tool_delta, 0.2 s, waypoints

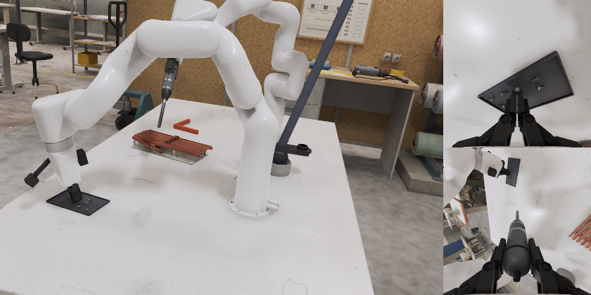R -145 239 1357, -7 76 -65, 8 65 76, 35. L -359 554 1018, 19 97 12, -55 0 84, 2. Camera 593, 4 35 94, 99 -10 0

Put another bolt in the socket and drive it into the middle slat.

R500499499501500500485 L498501495500500500498
